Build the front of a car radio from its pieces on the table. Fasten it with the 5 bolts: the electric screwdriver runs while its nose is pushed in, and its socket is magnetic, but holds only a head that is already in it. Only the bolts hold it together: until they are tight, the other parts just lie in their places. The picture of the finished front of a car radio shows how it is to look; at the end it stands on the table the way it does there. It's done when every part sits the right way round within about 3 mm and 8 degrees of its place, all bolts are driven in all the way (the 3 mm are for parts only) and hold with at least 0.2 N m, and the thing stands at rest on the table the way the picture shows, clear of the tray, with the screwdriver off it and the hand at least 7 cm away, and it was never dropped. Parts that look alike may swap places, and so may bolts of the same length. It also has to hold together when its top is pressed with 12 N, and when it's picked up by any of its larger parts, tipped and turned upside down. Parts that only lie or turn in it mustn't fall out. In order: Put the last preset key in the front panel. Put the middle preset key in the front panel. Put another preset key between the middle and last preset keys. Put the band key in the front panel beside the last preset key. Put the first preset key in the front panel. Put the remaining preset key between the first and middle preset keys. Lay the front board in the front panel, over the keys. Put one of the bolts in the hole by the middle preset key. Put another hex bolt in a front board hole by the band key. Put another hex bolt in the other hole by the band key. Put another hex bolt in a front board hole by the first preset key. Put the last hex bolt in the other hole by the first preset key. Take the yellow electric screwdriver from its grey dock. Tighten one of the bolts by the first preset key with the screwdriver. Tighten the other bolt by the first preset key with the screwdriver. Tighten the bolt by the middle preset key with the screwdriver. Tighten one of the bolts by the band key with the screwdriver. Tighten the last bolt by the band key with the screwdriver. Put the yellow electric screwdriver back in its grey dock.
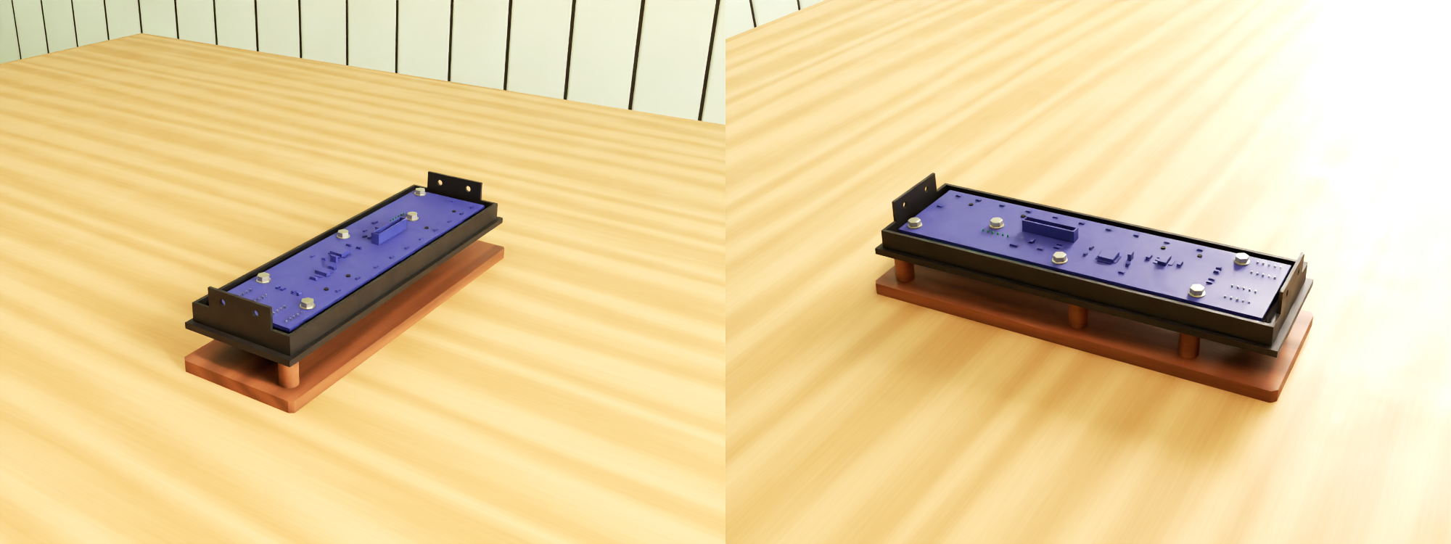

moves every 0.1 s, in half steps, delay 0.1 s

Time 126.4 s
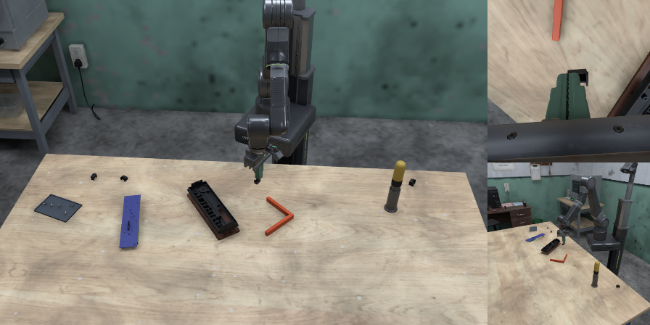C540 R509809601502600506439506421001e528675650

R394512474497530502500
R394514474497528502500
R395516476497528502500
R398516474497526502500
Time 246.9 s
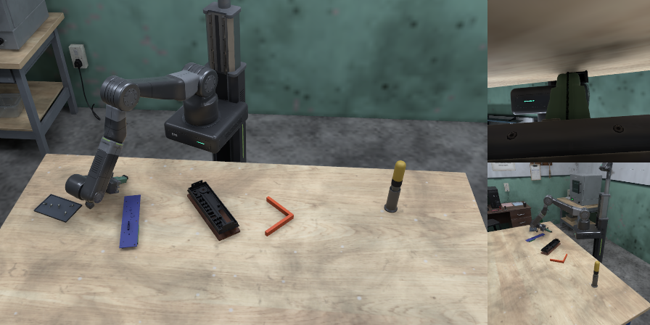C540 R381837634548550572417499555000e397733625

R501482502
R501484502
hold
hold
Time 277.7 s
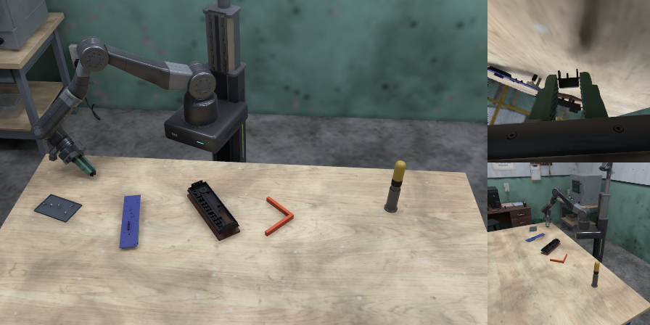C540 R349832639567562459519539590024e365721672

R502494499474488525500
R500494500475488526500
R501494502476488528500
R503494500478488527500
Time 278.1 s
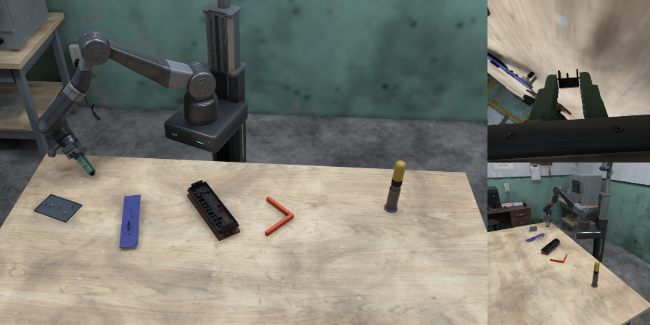C540 R349831639559565452502558581024e367716674

R504496502478488527500
R501496502479486528500
R501496502480486530500
R503496500483486530500
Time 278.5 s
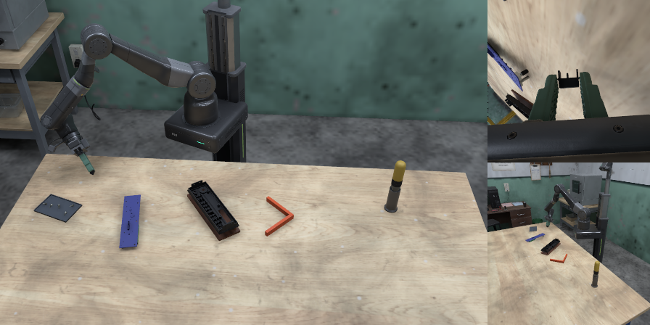C540 R349831639550568446480569570024e370711677

R501496502483486530500
R501498502484484529500
R503500500486484531500
R502498499486484531500
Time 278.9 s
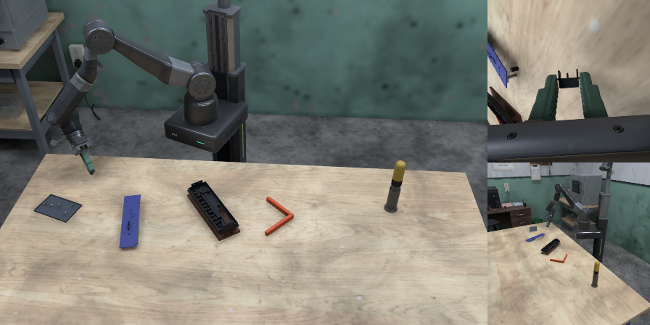C540 R349830639540571442457570557024e372707678

R503498500488484531500
R502500499488482531500
R503500500490482533500
R503500500491482532500
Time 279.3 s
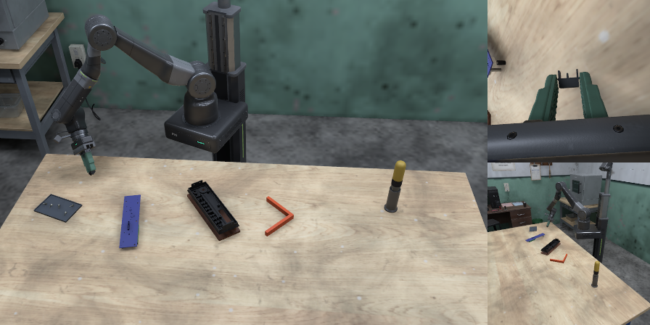C540 R349831639530574440435562543024e374704679

R503500500493482530500
R503502500494480532500
R503502500494480532500
R504502502496480531500
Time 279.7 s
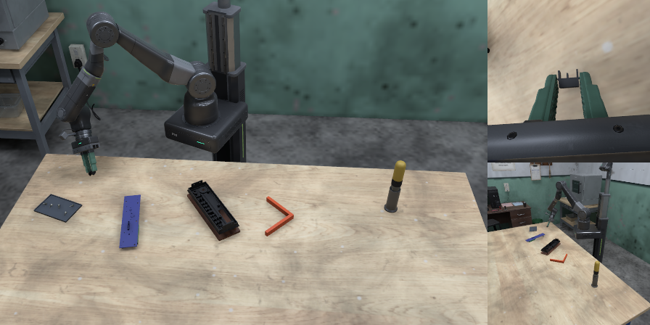C540 R349831639521577439416546529024e377701679

R501502502497480532500
R501504502498480531500
R501504502500480530500
R503504500500478530500
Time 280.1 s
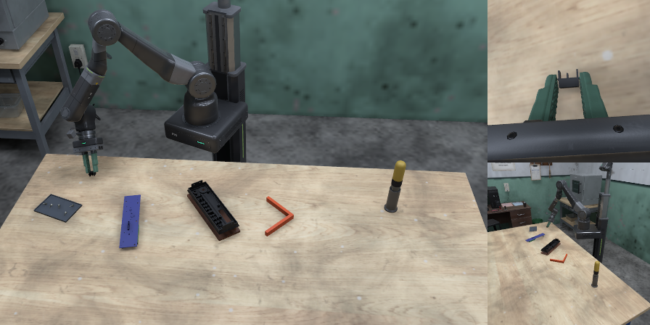C540 R349832639511579440404525515024e379699679

R503506500500478530500
R503508500503480528500
R503510500504484522500
R503510500502490513500
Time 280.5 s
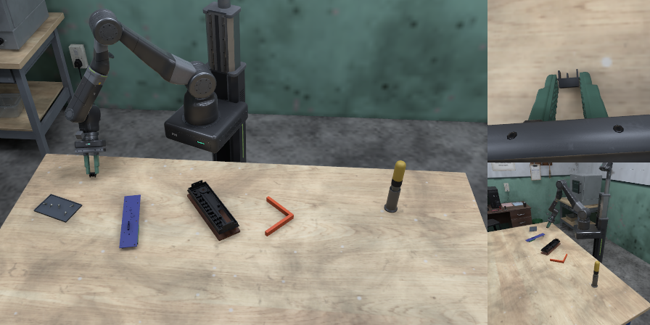C540 R349834639503582442400504500024e380698678

R501510502
R501506502
hold
R503498500498500501500
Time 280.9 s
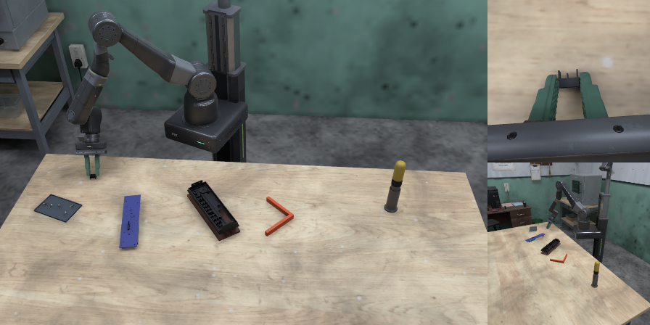C540 R349836639502582443400500497024e379699677

hold
hold
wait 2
R501502502
R501504502
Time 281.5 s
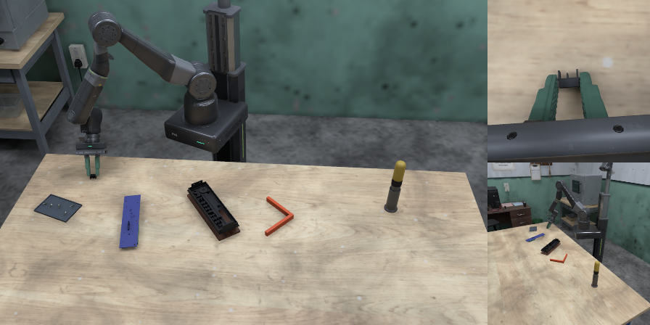C540 R349836639502582442400500497024e379699677

R502504499
R502504499
R503504500
R503504500
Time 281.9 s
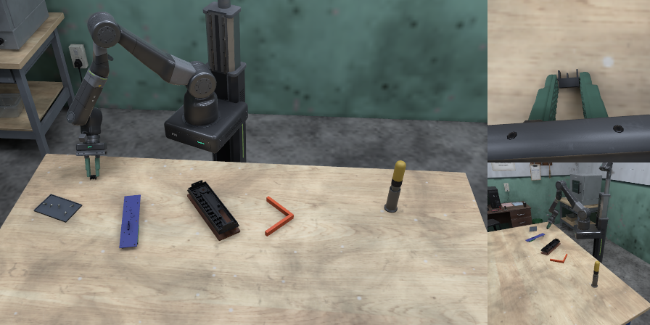C540 R349838639502582442400500497024e378700677

hold
R503498500500500500515
hold
hold
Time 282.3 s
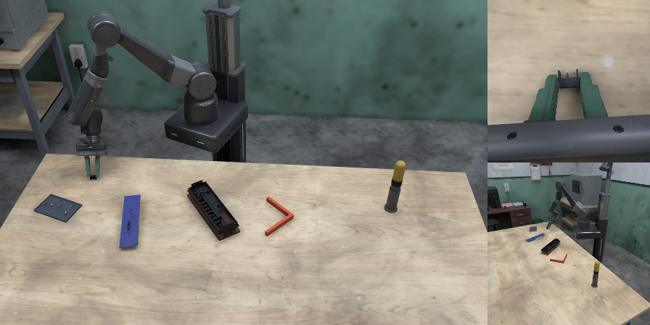C540 R349838638502581442400500497024e378700677

hold
hold
hold
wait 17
R501488502
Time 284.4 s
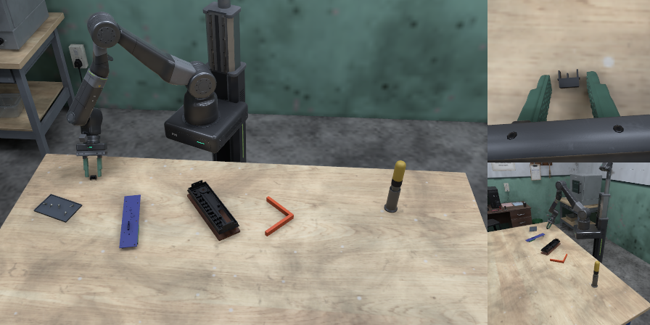C540 R349838638502581442400500497039e378700677

R501476504
R502470506504496495500
R502470506509492488500
R501480502515490484500
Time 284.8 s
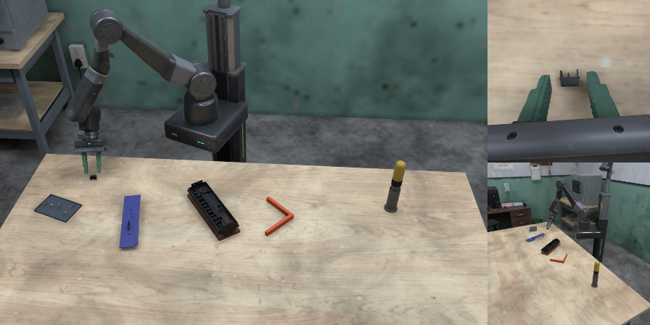C540 R349833639505582444400503495039e381697678

R500492497523488480500
R502498493528486481500
R502498496532486483500
R503498498535490487500
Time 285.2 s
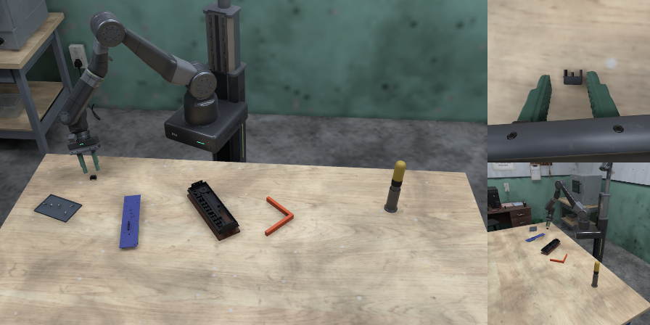C540 R349831639522589460403518487039e383697673

R503500498536492491500
R503498498536492495500
R502498496538492497500
R503500498538494501500
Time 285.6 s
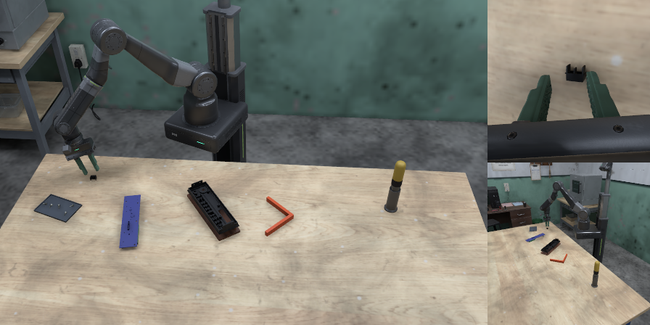C540 R349831638530595488405528487039e385700664

R502500499538496504500
R502498499536496505500
R503500498538496507500
R503500498538496511500
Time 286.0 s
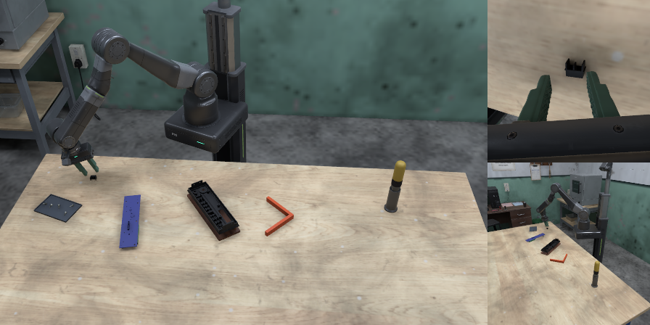C540 R349831638528595516405529492039e388704655

R503498498537496513500
R504500499535496514500
R502500499535496517500
R502498499534496519500
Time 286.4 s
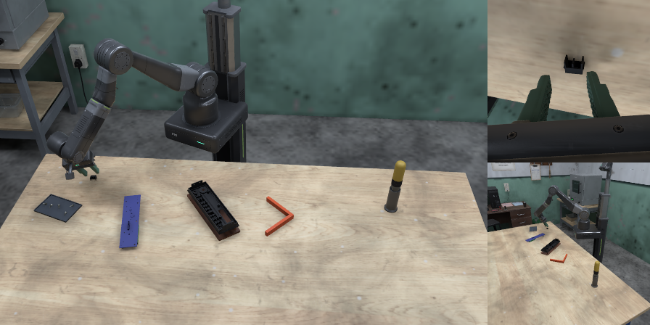C540 R350831637518589542402521497039e391709645

R502498499533496520500
R503500500530496520500
R502498499528496521500
R502498499522496516500
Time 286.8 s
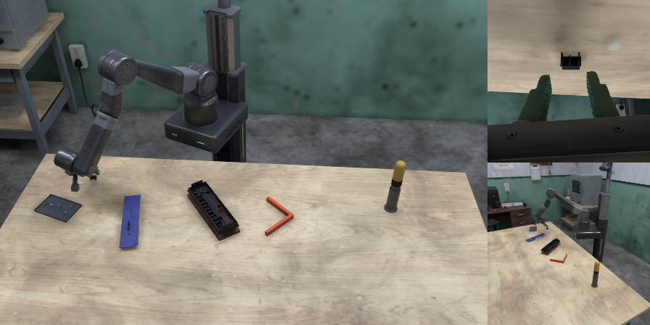C540 R349831637504577563400507497039e395715637

R502500499516498511500
R501500502
hold
hold
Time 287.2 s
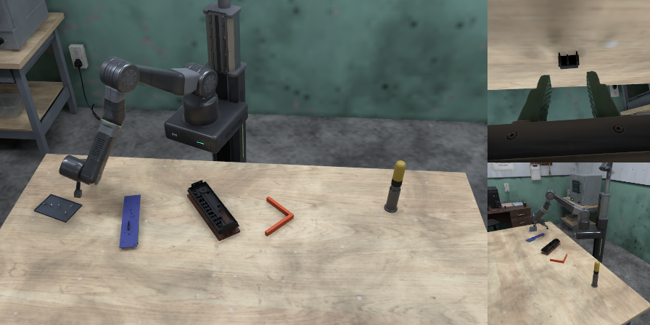C540 R349831637498571570400500497039e397719633

R503498500
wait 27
R501500502
R500504503
R501508504
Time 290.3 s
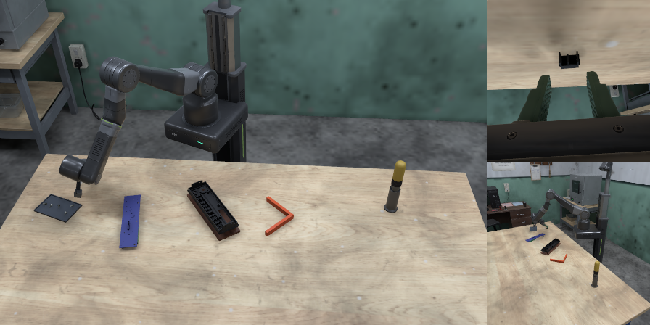C540 R350832637498571570400500497039e397719633

R501514504
R501518504
R500520503498500501500
R500518503
